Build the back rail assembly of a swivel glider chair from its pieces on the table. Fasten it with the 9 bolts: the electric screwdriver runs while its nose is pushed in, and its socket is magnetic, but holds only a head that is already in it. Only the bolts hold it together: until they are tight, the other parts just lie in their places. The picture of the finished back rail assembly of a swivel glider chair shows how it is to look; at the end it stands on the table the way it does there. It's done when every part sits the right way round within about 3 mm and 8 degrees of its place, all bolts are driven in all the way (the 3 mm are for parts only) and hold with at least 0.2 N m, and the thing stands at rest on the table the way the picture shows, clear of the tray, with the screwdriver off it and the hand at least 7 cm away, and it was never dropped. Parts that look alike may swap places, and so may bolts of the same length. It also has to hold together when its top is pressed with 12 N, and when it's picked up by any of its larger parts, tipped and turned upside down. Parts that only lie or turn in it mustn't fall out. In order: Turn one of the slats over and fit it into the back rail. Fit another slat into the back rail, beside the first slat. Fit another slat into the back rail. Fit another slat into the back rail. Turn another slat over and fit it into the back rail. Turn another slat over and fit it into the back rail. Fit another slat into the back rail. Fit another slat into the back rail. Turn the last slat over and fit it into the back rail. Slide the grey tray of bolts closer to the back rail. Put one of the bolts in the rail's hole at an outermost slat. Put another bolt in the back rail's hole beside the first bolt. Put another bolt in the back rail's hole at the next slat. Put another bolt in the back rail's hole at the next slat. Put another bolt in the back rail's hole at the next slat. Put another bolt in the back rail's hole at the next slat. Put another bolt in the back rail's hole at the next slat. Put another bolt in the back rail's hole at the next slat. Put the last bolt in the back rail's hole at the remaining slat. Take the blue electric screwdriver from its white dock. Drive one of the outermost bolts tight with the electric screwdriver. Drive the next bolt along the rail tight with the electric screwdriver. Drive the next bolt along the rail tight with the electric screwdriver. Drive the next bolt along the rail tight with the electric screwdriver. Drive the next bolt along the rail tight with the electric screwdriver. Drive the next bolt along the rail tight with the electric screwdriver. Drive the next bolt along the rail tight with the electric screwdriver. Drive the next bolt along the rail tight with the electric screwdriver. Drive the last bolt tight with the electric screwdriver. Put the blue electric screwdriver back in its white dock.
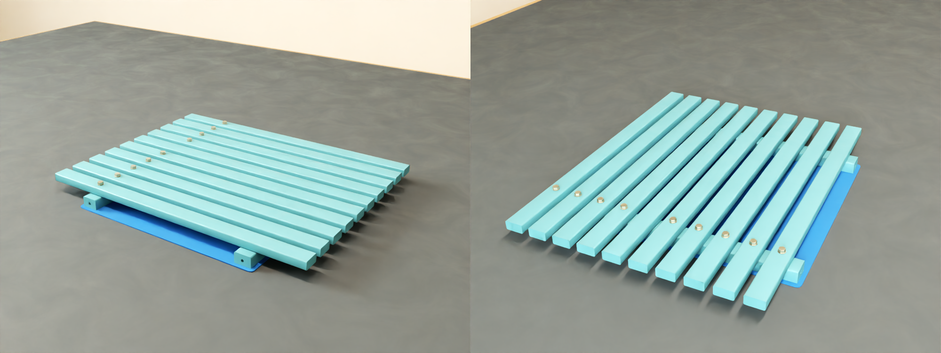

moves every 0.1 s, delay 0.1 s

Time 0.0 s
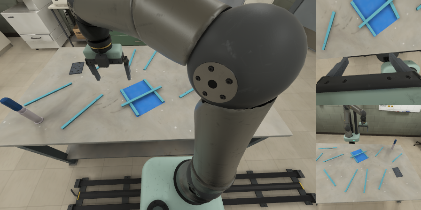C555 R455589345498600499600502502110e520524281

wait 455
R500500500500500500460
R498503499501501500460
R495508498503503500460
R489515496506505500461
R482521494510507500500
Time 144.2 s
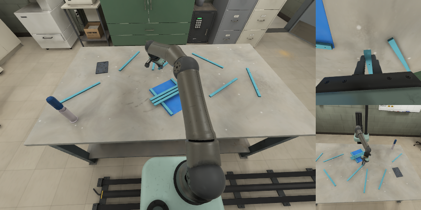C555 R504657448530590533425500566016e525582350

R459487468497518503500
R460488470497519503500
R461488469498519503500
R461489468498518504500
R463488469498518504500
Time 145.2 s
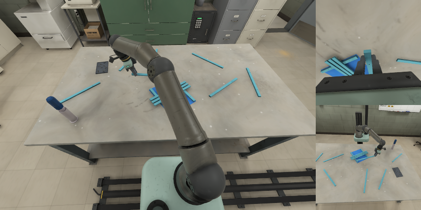C555 R460644413529596504486501599016e501578342

R462487469500518505500
R461487470500518506500e490495492
R463486470501517506500
R465485472501517506500
R464484471502517508500
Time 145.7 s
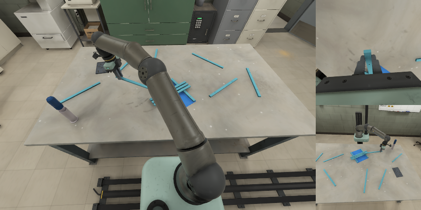C555 R439637397519598495520501598016e494574336

R465487473503517508500
R471490476503514509500
R476496481503511509500
R486510490503507506500
R492526498
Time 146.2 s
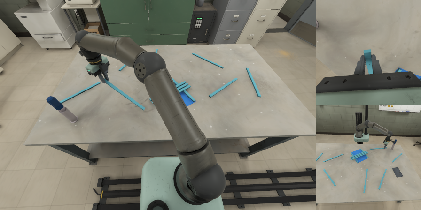C555 R422631383501600497547502588016e493565330

R491538505
R486544508
R484548508
R486548507
R490546506
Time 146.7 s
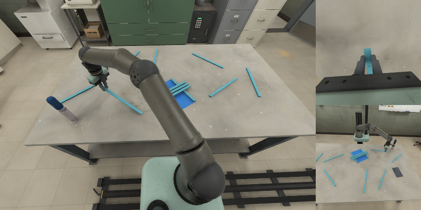C555 R415650385501600498548501588017e487576333

R493543504
R496532502
R498521501
R499510501
hold
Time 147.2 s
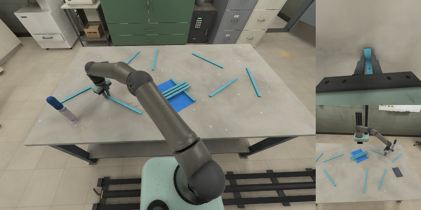C555 R412670386501600498548501587016e482587335

hold
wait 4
R500498501
R502491502
R507479503500501501500
R514467504500503500500e515480501
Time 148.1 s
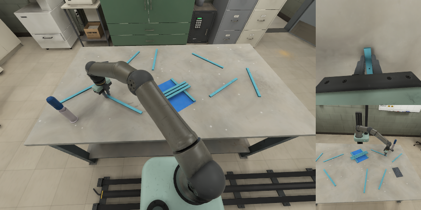C555 R413668387499600499549501587016e483586335

R524468506500508500500
R535479509499514500500
R541489512499517500500
R542496513500518499500
R540499512500518499500
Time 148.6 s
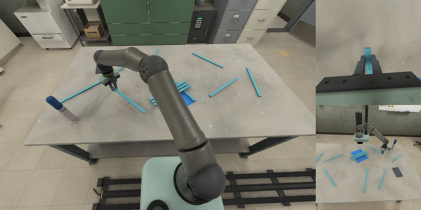C555 R429656392498600499567502574016e496572336

R540501513500519500500
R540501513500519500500
R540500511499518500500
R539499510499518500500
R540498511500518499500
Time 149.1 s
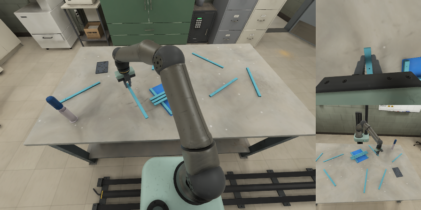C555 R451656399498600499589502546016e508564337

R540499511500518499500
R541499512500518500500e521492501
R541499512500518500500
R541498512500519500500
R540500511499519499500
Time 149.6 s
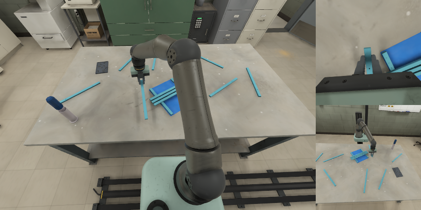C555 R473655405498600500599502513016e518559336

R540500511499518499500
R540500511500518500500
R539501511501518500500
R539502511500518500500
R539501511500518500500
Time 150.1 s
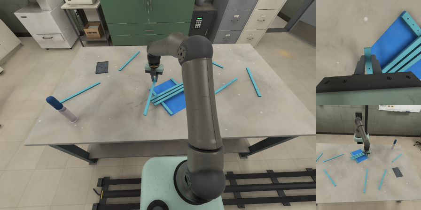C555 R495656412499600501597501477016e526557336

R540500511500519500500
R540500512500519500500
R540500511500518500500
R540500510500518499500
R540499511500518499500e516505504
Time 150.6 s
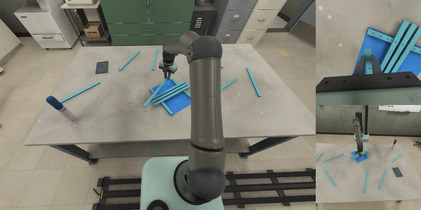C555 R518656418499600501583501445016e534557337

R540500511500518500500
R537504510500517500500
R531513508500515500500
R522517506500510500500
R511517503500505500500
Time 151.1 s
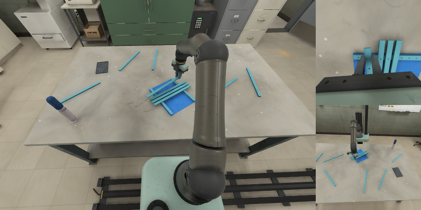C555 R537660423500600501562501421016e541562340

R503512502
hold
hold
hold
hold
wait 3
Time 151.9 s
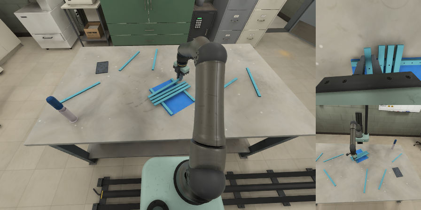C555 R539664424500600502560501420016e542565342

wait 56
R500501500
R500502501
R500504501
R500505500
R500506500
R500506501
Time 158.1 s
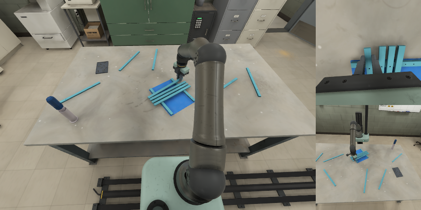C555 R539666424500600501560501420016e542565343

R501505501
hold
hold
R500501500
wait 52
R500501500500500500514
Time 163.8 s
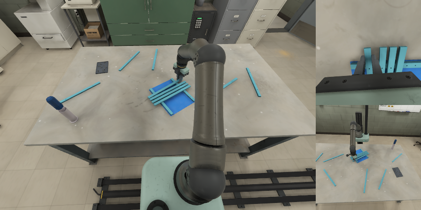C555 R539667425500600501560501420016e542566343

R500501500500500500505
hold
hold
R500500500499500499500
R500499500495500495500
R500497500489500492500
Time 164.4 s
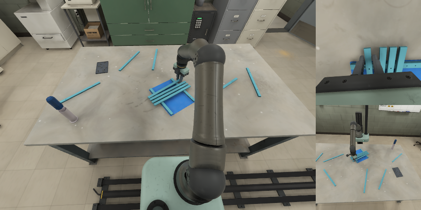C555 R539667424500600501560500420021e542567343

R499497500486500490500
R501498500487500490500
R501499498492500494500
R503499496
R504499495
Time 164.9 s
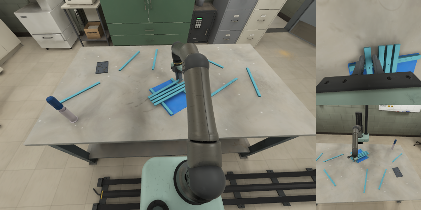C555 R539666424515597481558476422021e535579350

R504500495
R503500496
R503500496
hold
hold
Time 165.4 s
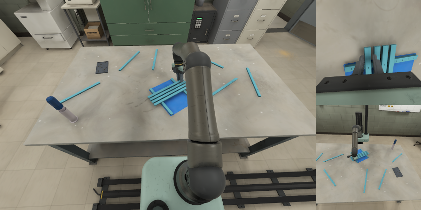C555 R541666422515597481558475423021e535576348

hold
hold
hold
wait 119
R499494501
R498486502
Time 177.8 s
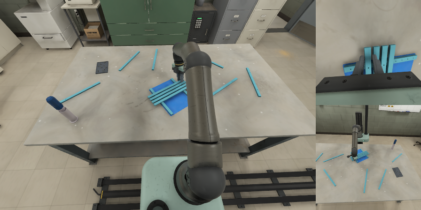C555 R541666422515597481558475423021e535576348

R493476506501498499500
R487470512502496499513
R479477518505492498500
R474489523507487497500
R471498526509485497500
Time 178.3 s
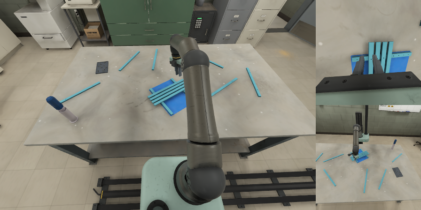C555 R536654427518597486563477426021e532574348

R471502527510484498500
R471502526510484498500
R471501526510484498500
R471502526510484499500
R470501527510484500500
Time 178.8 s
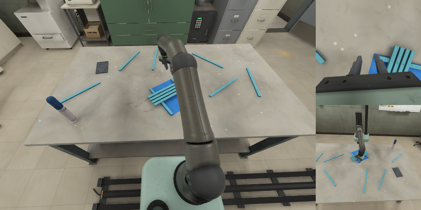C555 R520654441523597509582485444034e522578348

R469501527511484500500
R469502527511485500500
R469503527511485501500
R470503528511484502500
R472502526510485503500
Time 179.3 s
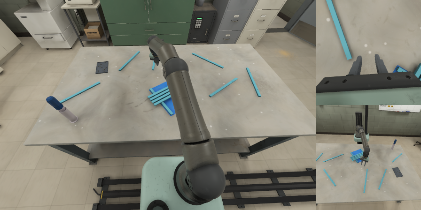C555 R503655455517593534595494468034e516584349

R475501522508487503500
R481501516507491502500
R488501511505494502500
R493500506
hold
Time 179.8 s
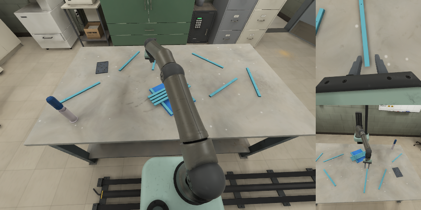C555 R491656466505587549599501489034e514591351

hold
hold
hold
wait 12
R500503500
R500510500
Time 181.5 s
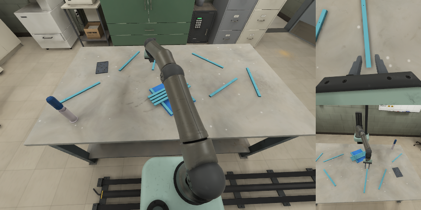C555 R490656466504587549599502489034e514591351

R499519500
R498526500500499500500
R498526501
R500521500
R500513500
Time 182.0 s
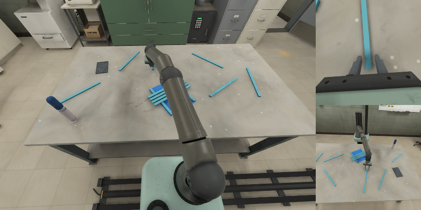C555 R490667466503587549599502490034e513596352

hold
hold
R500500500500500500466
hold
hold
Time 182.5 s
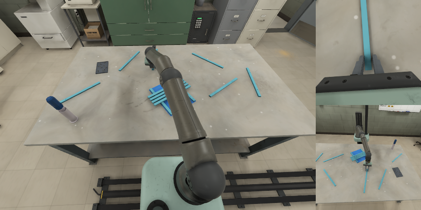C555 R490669466503587549599502490017e513598353

R500500500
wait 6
R500498500
R499491499500501500500
R497484495500503500500
R493478485498507500500
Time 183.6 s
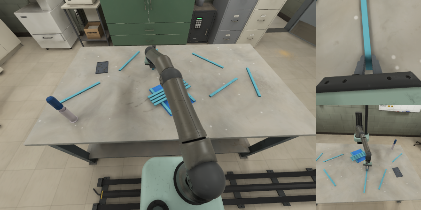C555 R490668466504587549599502489016e513597352

R489474476496511500500
R485474469495515501500
R483478466494517502500e488475487
R482480465493517502500
R483480465493517502500
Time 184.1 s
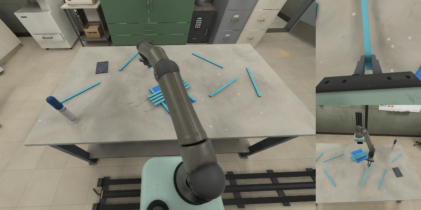C555 R483655453512591541594502467016e507582346

R482479464493518503500
R483478465493518504500
R484478465493517505500
R484478465493516505500
R485478466493516506500
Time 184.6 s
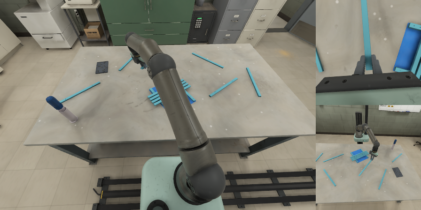C555 R474644434516596523579502438016e502572339

R485478468493516507500
R486477469493515508500
R487478472493514510500
R490486478493511510500
R493497485493507509500
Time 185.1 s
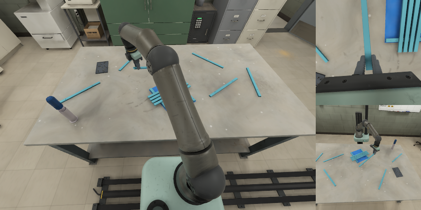C555 R466631417507600507557502418016e503561333

R494514493496503505500
R494529496499501502500
R488539493
R485542491
R486546492
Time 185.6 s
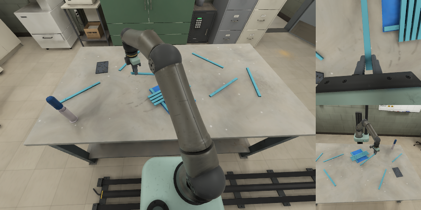C555 R462641411499600501552502414016e504561333

R488548494
R492545496
R495540497
R498529498
R499519499
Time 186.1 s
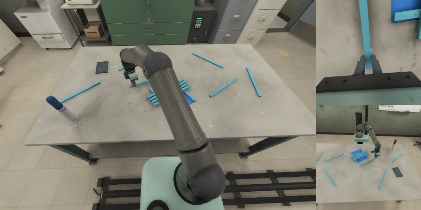C555 R456665408499600501551501414016e498570336

R499509499
hold
hold
hold
hold
R500501500499500501518
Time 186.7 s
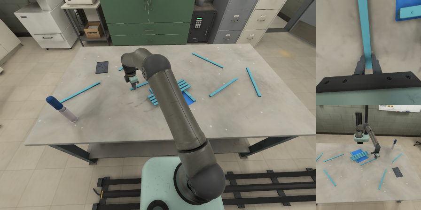C555 R456670408499600501551502414016e498572337

hold
R500500500500500500500
hold
R500497500
R501491501
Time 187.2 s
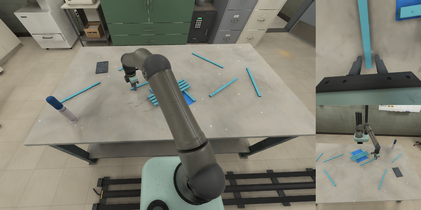C555 R456670408498600501551502414034e498572337

R506486503
R516484509
R527486516e519496507
R536492523
R540498526
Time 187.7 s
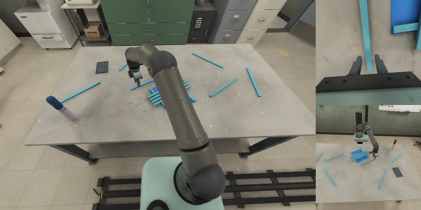C555 R465663413498600501551502414034e503569338

R540501525
R541500524
R542500524
R542500525
R542501525
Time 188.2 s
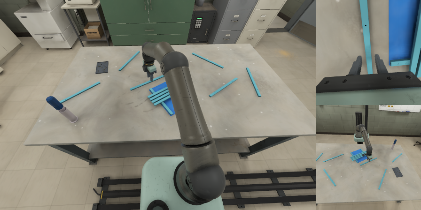C555 R487663427498600501551502414034e514574345

R540501523
R534500521
R526499517
R518501511
R510501506
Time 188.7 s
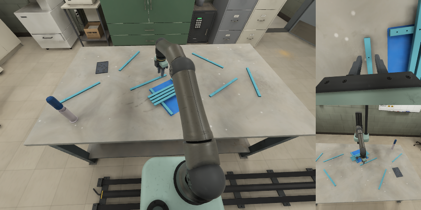C555 R506663438498600501551502414034e523583350

R504500503
hold
hold
hold
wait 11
R500505500
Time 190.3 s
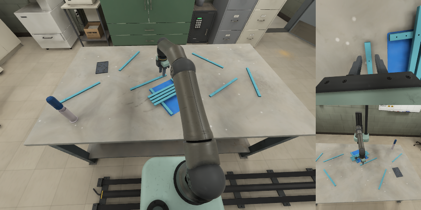C555 R508663439498600501551502414034e524585351

R499513499
R499517499
R499516499
R499511500
R500505500
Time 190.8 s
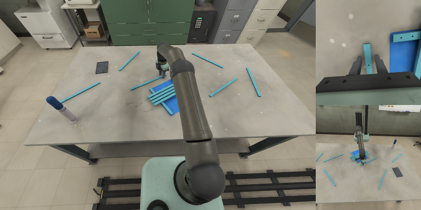C555 R507670438498600501551501414034e524587352

R500501500
R500500500500500500466
R500500500
hold
hold
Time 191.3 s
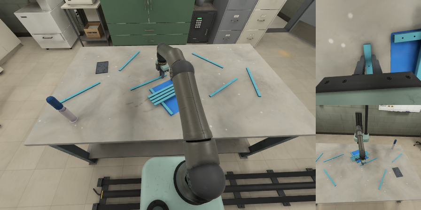C555 R507671439498600501551502414017e524588352

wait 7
R500497500
R499491500
R500482499
R504471498
R513468495500499500500
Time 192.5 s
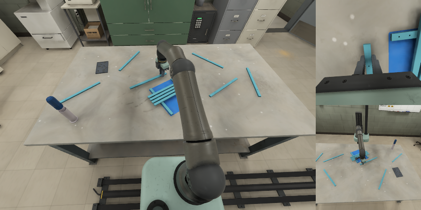C555 R507665438499600501551502414017e524586351

R528477490500497500500
R540487486500496499500
R545494484500495499500
R541502484500495499500
R533511487500496499500
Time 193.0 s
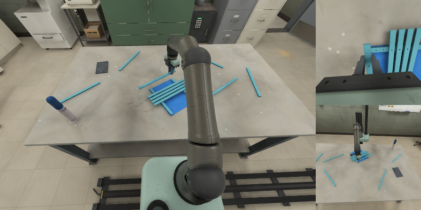C555 R525656432500600502557502418017e532570346

R522517491500497499500
R512517495
R504513497
hold
hold
